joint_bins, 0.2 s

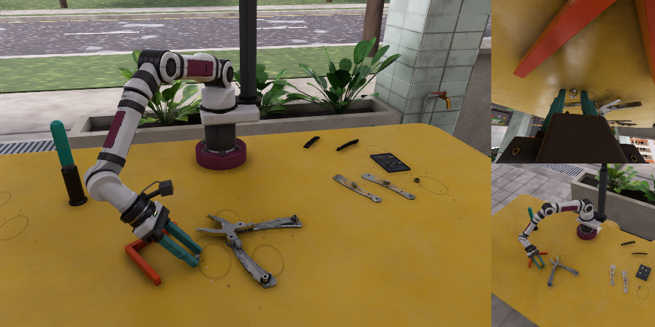R joints 32 68 66 19 81 23, 468 -111 17, 15 66 -74, -98 21 0, 29. Camera 1041 -95 548, -87 15 -48, 17 99 0

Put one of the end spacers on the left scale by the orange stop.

128 128 128 128 128 128 97
